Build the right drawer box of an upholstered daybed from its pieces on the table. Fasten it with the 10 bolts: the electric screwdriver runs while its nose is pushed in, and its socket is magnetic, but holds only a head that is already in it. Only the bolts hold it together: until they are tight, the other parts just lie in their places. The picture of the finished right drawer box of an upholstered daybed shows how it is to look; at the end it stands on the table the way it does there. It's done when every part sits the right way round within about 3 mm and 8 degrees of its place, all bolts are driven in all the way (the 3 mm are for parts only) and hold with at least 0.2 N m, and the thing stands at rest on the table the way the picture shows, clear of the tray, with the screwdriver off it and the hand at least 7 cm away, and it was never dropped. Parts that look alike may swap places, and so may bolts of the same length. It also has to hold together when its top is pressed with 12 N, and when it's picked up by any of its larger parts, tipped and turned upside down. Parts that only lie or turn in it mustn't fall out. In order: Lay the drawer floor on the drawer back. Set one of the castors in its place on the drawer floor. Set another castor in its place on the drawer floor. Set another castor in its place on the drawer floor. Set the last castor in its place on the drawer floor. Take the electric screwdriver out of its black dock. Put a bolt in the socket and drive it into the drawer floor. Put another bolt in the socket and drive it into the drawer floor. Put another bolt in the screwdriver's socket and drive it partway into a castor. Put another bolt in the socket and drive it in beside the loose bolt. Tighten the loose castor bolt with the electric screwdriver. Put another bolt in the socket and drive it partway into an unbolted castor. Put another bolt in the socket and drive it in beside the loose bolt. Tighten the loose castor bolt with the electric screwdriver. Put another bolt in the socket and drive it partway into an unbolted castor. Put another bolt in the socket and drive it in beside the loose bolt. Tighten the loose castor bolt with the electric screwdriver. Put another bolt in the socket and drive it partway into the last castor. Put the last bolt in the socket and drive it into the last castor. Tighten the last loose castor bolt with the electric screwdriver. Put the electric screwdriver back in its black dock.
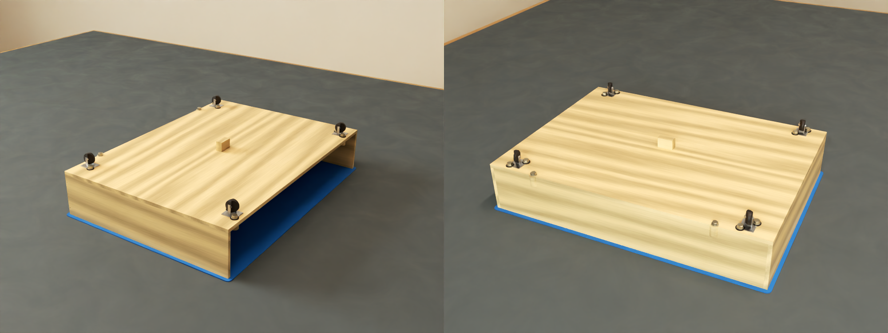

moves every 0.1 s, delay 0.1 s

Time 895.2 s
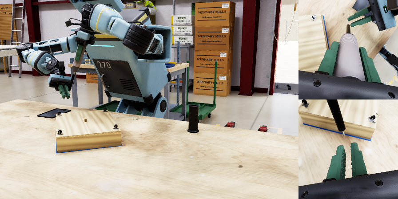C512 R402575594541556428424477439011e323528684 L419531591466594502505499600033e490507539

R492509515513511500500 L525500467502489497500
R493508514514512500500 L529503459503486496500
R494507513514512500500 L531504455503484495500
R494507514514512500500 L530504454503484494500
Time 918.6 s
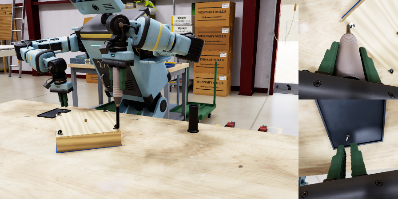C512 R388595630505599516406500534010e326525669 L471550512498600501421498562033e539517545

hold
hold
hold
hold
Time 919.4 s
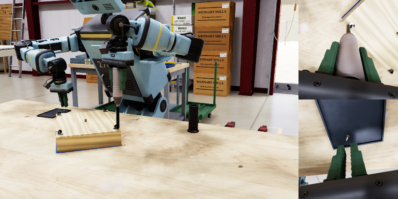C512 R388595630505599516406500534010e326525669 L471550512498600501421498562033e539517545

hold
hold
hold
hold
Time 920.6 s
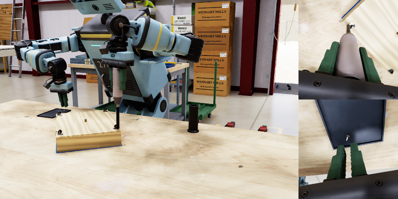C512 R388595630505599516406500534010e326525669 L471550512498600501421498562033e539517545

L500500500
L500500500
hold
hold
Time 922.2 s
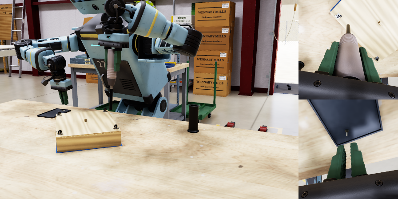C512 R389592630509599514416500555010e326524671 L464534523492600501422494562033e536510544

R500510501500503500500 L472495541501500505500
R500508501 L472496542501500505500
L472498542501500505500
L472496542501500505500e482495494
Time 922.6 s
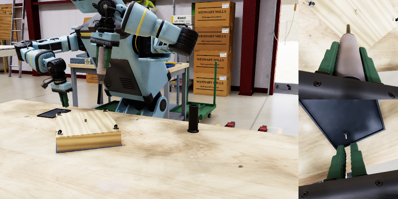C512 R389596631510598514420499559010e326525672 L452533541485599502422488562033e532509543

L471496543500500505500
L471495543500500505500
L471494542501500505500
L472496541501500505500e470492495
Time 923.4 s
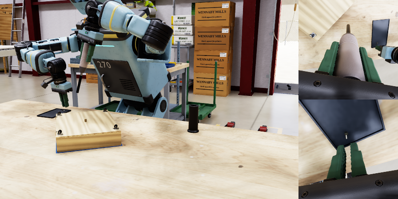C512 R389596630510599514420500559010e326526672 L428530579471596503425476561033e507504538

L476500534501500505500e467491504
L483503523
L490506510
L496505502500500501500
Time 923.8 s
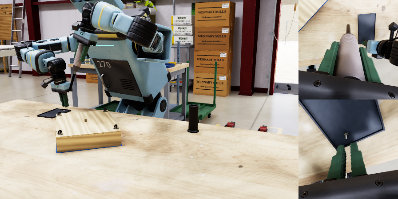C512 R389596631510599514419500559010e326526672 L419531591467594503426472561033e493501539

hold
hold
L500499500
hold
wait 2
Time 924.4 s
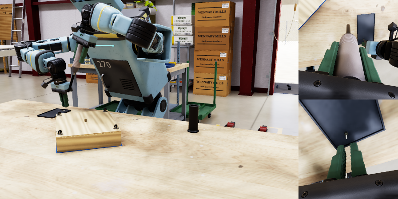C512 R389596630510599514419500559010e326526672 L418533591466594503426471561033e492502540

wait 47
R499502499
R499505497
R499507497
R498509497
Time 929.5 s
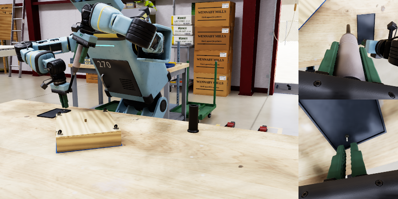C512 R389597630510599514419500559010e326527672 L418533591466594503426471561033e492502540

R498509498
R499507499
R500505500
R500502500
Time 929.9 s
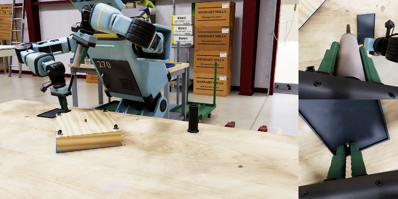C512 R388600629510599514419500559010e326528671 L418533591466594503426471561033e492502540

R500502500500500500490
hold
hold
hold
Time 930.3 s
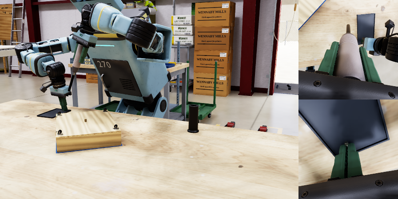C512 R388600629510599514419499559002e326528671 L418533591466594503426471561033e492502540

hold
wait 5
R500500500
R500494500500501500500
R500486500501503501500
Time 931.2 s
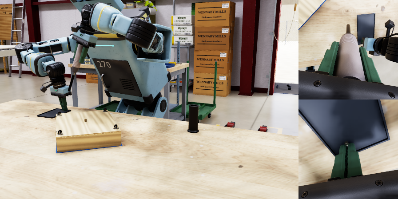C512 R388600629510599514420500559001e326529671 L418533591466594503426471561033e492502540

R501479499503507503500
R501477498505511504500
R501483496507513505500
R501490495508514506500e506491481
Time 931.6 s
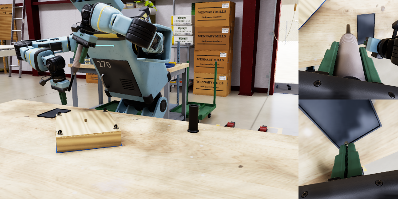C512 R388591628507598518428493569001e326525669 L418533591466594503426471561033e492502540

R501495496508515506500
R501496496507515507500
R501497496507515507500
R501498496508515506500
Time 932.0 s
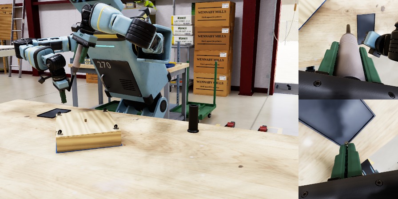C512 R389589626503596528447477582001e329522662 L418532591466594503426471561033e492502539

R501497496508515506500
R501497496507515506500
R502497495507515506500
R502497495507515506500
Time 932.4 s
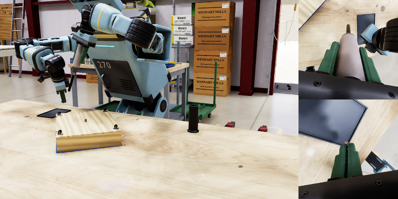C512 R389588624502592539470463588001e332522656 L418533591466594503426471561033e492502540

R502497496507515506500e507496489
R502497496507515506500
R502497496507515506500
R502498496508515506500
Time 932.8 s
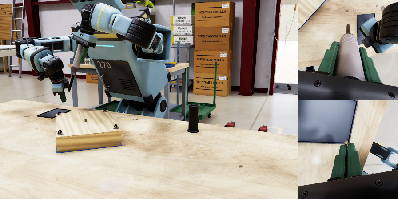C512 R390586622504588548495452588001e335521651 L418533591466594503426471561033e492502540

R503498496508515506500
R503497496507515506500
R502497496507515507500
R502497495507515506500
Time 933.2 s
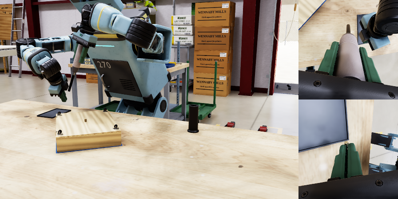C512 R391585621508582557520443580001e338521647 L418533591466594503426471561033e492502540

R503497495507515506500e506497493
R503497495507515506500
R503497495507515506500
R503498496508515506500
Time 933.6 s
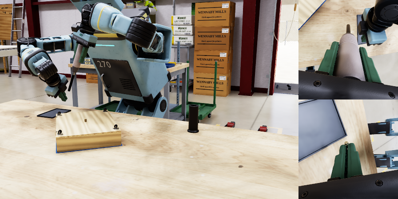C512 R392584619515576563543438566001e340520645 L418533591466594503426471561033e492501540

R503497495507515506500 L500499500
R503496494507515506500
R503496494507515506500
R504497494507515506500
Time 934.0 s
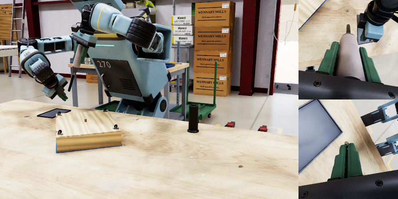C512 R393582616523571567562436546001e342521643 L418533591466594503426471561033e492502540

R504497494508515506500e504498495
R503497494508515506500
R503497494507515506500
R504497494507515506500
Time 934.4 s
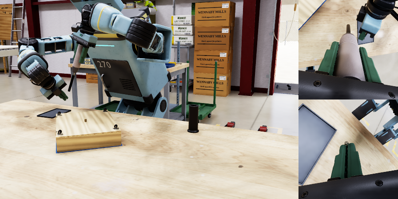C512 R395581614533565568576439522001e343521641 L418533591466594503426471561033e492502540

R504498494507515506500
R504498493507515506500
R504497494507515506500e501497499
R504497494507515506500
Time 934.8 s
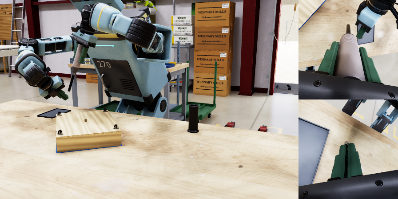C512 R397580611543561567584445497001e344521641 L418533591466594503426471561033e492502540

R503497494507515506500
R503498494508515506500
R503497493508515506500
R503498492507515506500
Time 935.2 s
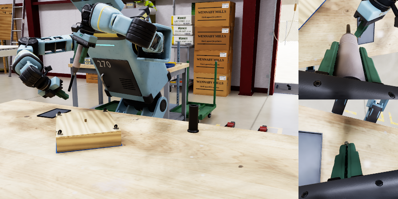C512 R398578608552558563585455471001e343520641 L418533591466594503426471561033e492502540

R503498493507515506500e497494501
R503497494507515506500
R502497493507515506500e495501505
R502497492507515506500e495506507
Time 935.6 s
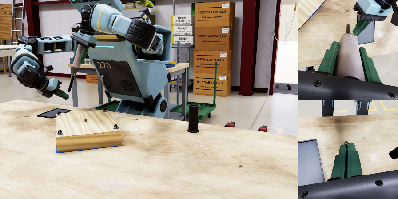C512 R400577605560557556579468448001e342519642 L418533591466594503426471561033e492502539

R503498493508515506500e495509507
R503498493507515506500e495507507
R503498493507515506500
R503498493507515506500e495503506
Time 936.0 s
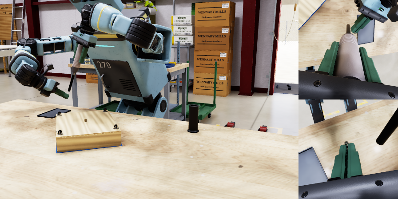C512 R401576602567557547567482428001e340522644 L418533591466594503426471561033e492502539

R503498493507515506500
R502498492507516506500
R502497492507516506500
R502498492507515506500e497498504
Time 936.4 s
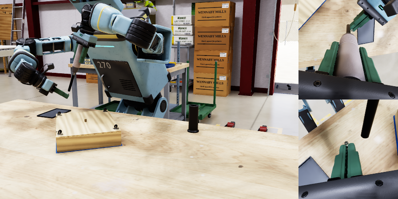C512 R402575598572559537548496412001e338521647 L418533591466594503426471561033e492502539

R502499492507515506500e497502504
R502499493507514506500e497503505
R501499495506511505500
R501498496504508503500
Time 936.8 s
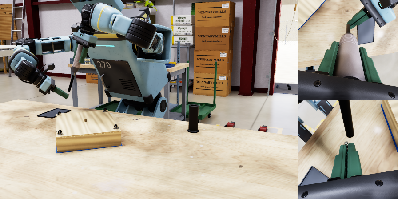C512 R403574595573562528528510404001e337521649 L418533591466594503426471561033e492502540

R501500498502504502500
hold
hold
hold
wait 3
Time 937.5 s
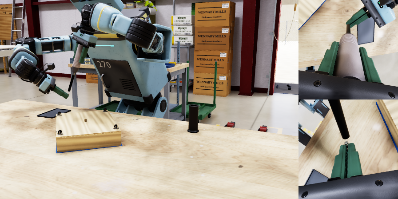C512 R403574594573563526523513403001e337520649 L418533591466594503426471561033e492502540

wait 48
R500499500
R500497498
R501494497
R502492498
R501492499
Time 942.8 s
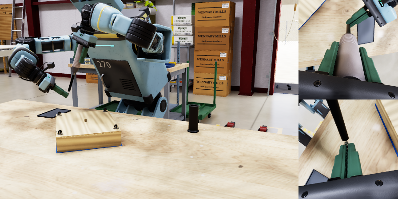C512 R404572593573563526523513403001e337520649 L418533591466594503426471561033e492502540

R501494500
R501495500 L500499500499502500500
L500499500497508501500
L501499500495514501500
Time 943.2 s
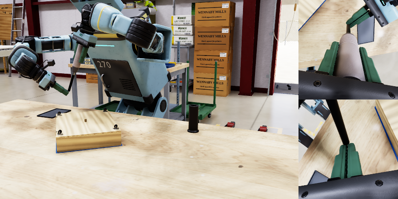C512 R404570593573563526522513403001e337518649 L418532591466594503428472564033e492502539

L500500500494517501500
L500500500493518501500
L500499500493518501500
L500499500494517501500
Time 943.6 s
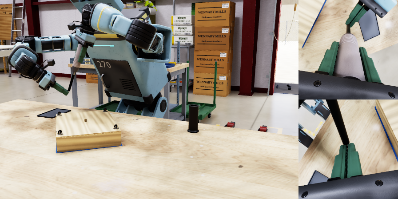C512 R404570593573563526523513403001e337518649 L418532591465594503448478582033e492503539

L500499500494517501500
R501500500 L500499500494517501500
L500499500494517501500
L500499500494517501500
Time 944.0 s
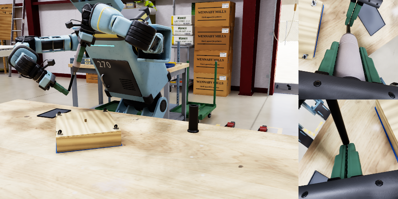C512 R404570593573563526523513403001e337518649 L418532591465594503472486595033e492504539

L500499500494517501500
L500499501494517501500e501499500
R500499500 L500499501494518501500
L501500500495514501500
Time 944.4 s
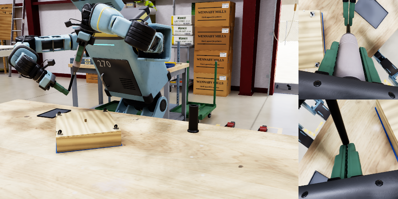C512 R404569593573563526523513403001e337518649 L418532591465594503498496600033e491504539

L501501501500501501500
L500499500505488500500
L500498501507483499500
L500498501506485499500
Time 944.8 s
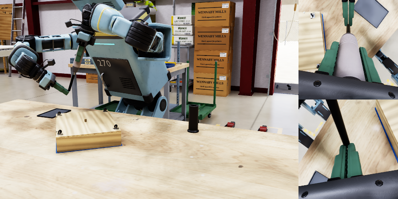C512 R404570593573563526523513403002e337517649 L418532591465594503494494600033e492504539

R500501500 L500498501504491500500
R499503500
hold
hold
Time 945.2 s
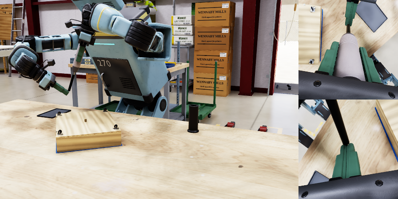C512 R404570593573563526523513404000e337518649 L418532591465594503483490598033e491504539

hold
hold
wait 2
R500500500 L501498500500503500500
R500498500 L501498500498506500500
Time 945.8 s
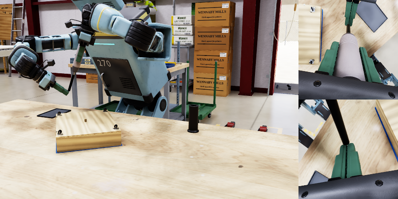C512 R404570593574563526523513404001e337518649 L418532591465594503483491598033e491504539

R500498500 L500499500498506501500
hold
R501499500
hold
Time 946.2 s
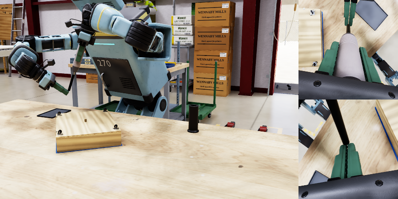C512 R404570593573563526523513403001e337517649 L418532591465593503490493599033e492504539

hold
hold
hold
hold
L500500500
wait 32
R501500500500500499514
R501500500500500499509
R500500500
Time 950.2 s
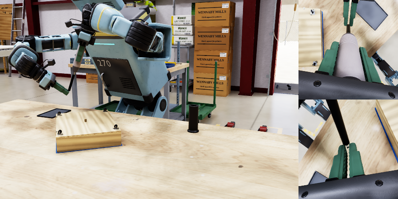C512 R404570593574563526523513403013e337518649 L418532591465594503490493599033e492504539

hold
R499500500
R495501500 L503495499
R488502499 L508492497500499499500
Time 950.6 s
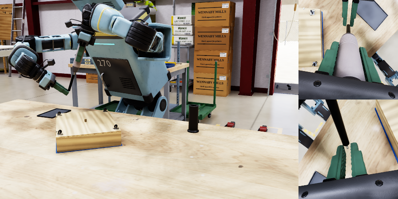C512 R404569593574563526523513403010e337518649 L419532591465593503490493599033e492505539

R477502501 L514494487500496498500
R465501504 L519497476501492497500
R456500507 L523500465501489495500
R451498508e491496514 L524503457501488494500
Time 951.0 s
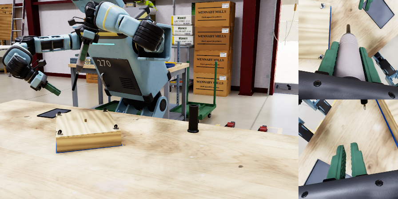C512 R392570594574563526523513403010e335519652 L425530583468595501481492598033e499504538

R450497507 L524504455501487494500
R452496506 L526504455500486493500
R455497506 L527504456500487493500
R459497506 L527504456501487494500
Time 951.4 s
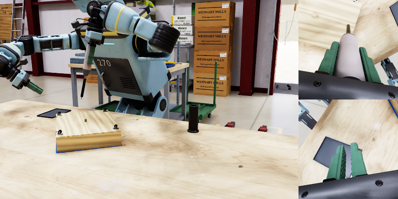C512 R370569597574562525522513403010e332518658 L437532563478598497461494592033e514506539

R469499505 L527504455501486494500
R480500504 L527504454500486493500e522500505
R490500502 L528504454500487493500
L528504456500487494500
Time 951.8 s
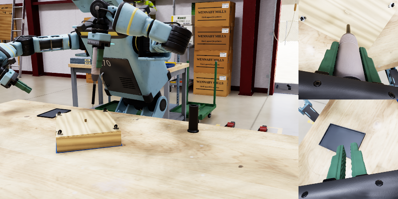C512 R358568599574562525523513403010e331518659 L449535543489599495442498582033e526508541

R500500500 L527505456500486494500
L526505456501486493500
L523507461501488494500
L520509468500490495500
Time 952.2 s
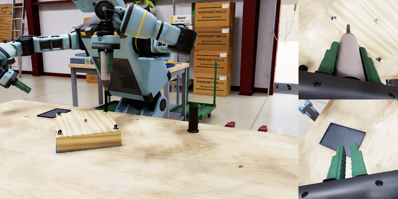C512 R357568599574563526523513403010e331518659 L461537524500600496427503568033e531509542

L512510479499494497500
L504511491499498499500e502500501
L500508498
L499502500
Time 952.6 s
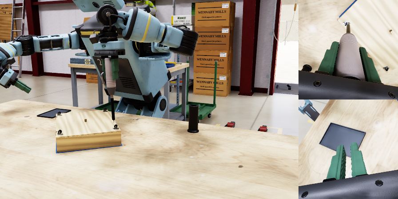C512 R357568599574563526523513403010e331518659 L465542516504600495422506562033e533510543

hold
hold
hold
hold
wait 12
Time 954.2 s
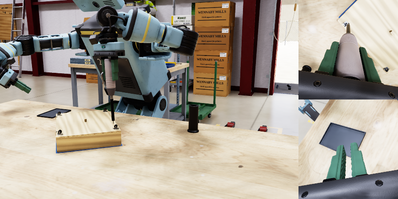C512 R358568599574563526523513403010e331518659 L465543516504600495422506562033e533510543

hold
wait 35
L500502501
L500505501
L500507501
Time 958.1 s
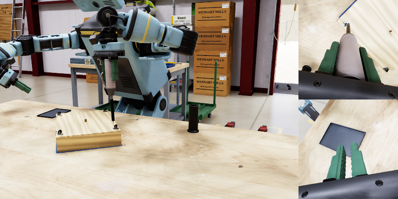C512 R358568599574563526523513403010e331518659 L465543516504600495422506562033e533511543

L500506501
L501504501
L501502500
L500501499
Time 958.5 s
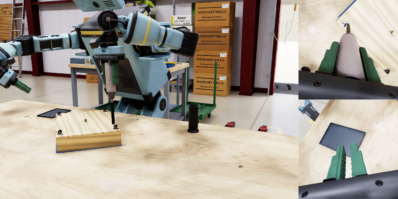C512 R358568599574563526523513403010e331518659 L465546516504600495422506562033e534512543

L500501500
L500501500
L500501500
hold
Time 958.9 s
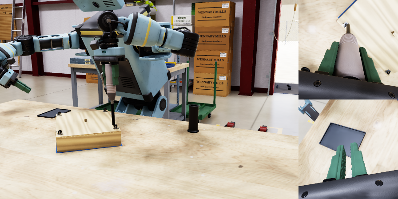C512 R358568599574563526523513403010e331518659 L465547516504600495422506562033e534512543

hold
L500499500
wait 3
L500499500
L500500500
L500501499
L500502500
